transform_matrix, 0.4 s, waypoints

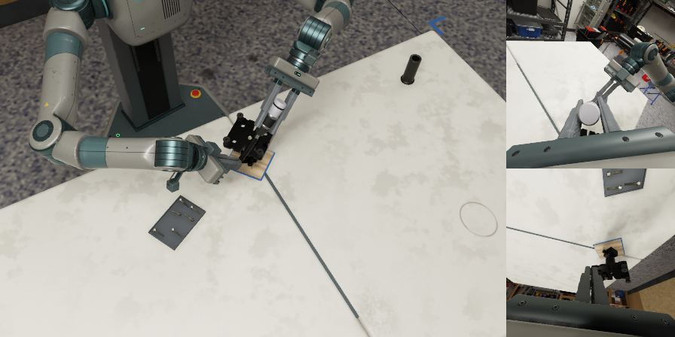R 699 -113 949, 0 65 -76, -100 0 0, 4. L 706 -19 1053, 27 -76 -59, -60 -61 51, 33. Base. Camera 1322 -527 2128, -42 32 -85, 59 81 1
right matrix: -0.004 -1.000 -0.002 0.699 -0.757 0.001 0.654 -0.113 -0.654 0.004 -0.757 0.949; gripper: 0.004
left matrix: 0.752 -0.604 0.266 0.706 -0.221 -0.610 -0.761 -0.019 0.621 0.513 -0.592 1.053; gripper: 0.033
base: 0.000 0.000 0.000

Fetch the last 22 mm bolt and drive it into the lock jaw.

right matrix: -0.002 -1.000 -0.001 0.699 -0.753 0.001 0.658 -0.110 -0.658 0.002 -0.753 0.952; gripper: 0.000
left matrix: 0.904 -0.288 0.317 0.707 0.004 -0.734 -0.679 -0.018 0.428 0.615 -0.662 1.050; gripper: 0.018
